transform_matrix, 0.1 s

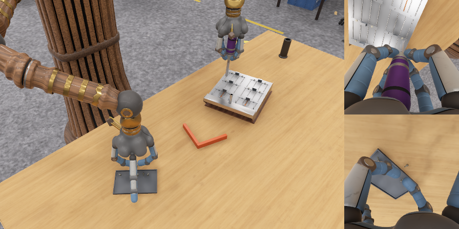R 704 -303 792, -1 -1 -100, 64 77 -1, 12, tips 0 -16 162, 146 0 157, 0 16 162, -146 0 158. L 620 294 953, 5 1 -100, -15 -99 -2, 19, tips 0 20 177, 21 0 178, 1 -18 177, -17 0 178. Base. Camera 1260 -660 1630, -53 51 -68, 69 72 0
right matrix: -0.770 0.638 -0.006 0.704 0.638 0.770 -0.006 -0.303 0.001 -0.008 -1.000 0.792; gripper: 0.012; thumb: 0.000 -0.016 0.162; index: 0.146 0.000 0.157; middle: 0.000 0.016 0.162; ring: -0.146 0.000 0.158
left matrix: 0.988 -0.148 0.050 0.620 -0.149 -0.989 0.009 0.294 0.048 -0.016 -0.999 0.953; gripper: 0.019; thumb: 0.000 0.020 0.177; index: 0.021 0.000 0.178; middle: 0.001 -0.018 0.177; ring: -0.017 0.000 0.178
base: 0.000 0.000 0.000

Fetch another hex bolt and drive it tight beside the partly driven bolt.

right matrix: -0.864 0.503 -0.006 0.704 0.503 0.864 -0.007 -0.311 0.001 -0.009 -1.000 0.793; ring: -0.147 0.000 0.157
left matrix: 0.987 -0.143 0.077 0.619 -0.143 -0.990 -0.006 0.281 0.077 -0.005 -0.997 0.961; gripper: 0.004; thumb: 0.003 0.003 0.167; index: -0.012 0.001 0.154; middle: 0.003 0.005 0.161; ring: 0.002 -0.001 0.166
